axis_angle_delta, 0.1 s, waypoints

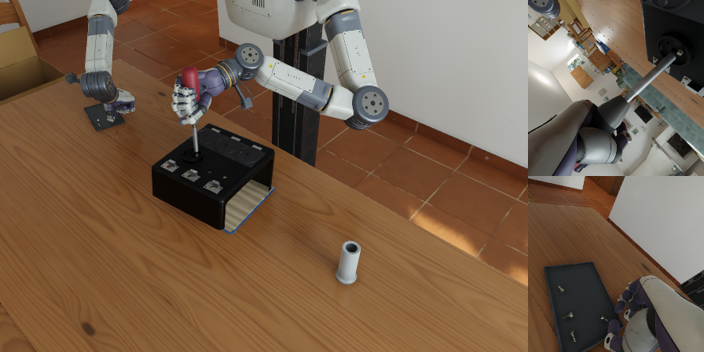R 494 -263 778, 6 -16 -99, -91 -41 1, 3, tips 18 34 107, 18 60 108, 6 44 74, -10 40 66, -21 39 60. L 587 225 1048, 87 50 -5, -48 85 20, 0, tips 36 -60 104, 19 -34 73, 5 -34 73, -9 -28 70, -21 -27 70. Base. Camera 1078 919 1611, -55 -50 -66, -67 74 0

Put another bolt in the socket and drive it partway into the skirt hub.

right position: 0.2 -0.8 -1.0; rotation: 0.00 0.00 1.00 1.5; gripper: 0.3; thumb: 0.0 0.1 0.1; index: 0.0 -0.1 0.0; middle: 0.0 0.0 -0.1; ring: 0.0 0.0 -0.1; little: 0.0 0.0 -0.1
left position: 0.0 0.0 0.1; rotation: -0.15 0.73 -0.66 0.6; thumb: -0.2 -1.1 -0.6; index: 0.0 -1.0 -1.6; middle: 0.1 -0.8 -2.3; ring: -0.2 -1.3 -2.4; little: -0.2 -1.3 -2.6
base: 0.0 0.1 0.0
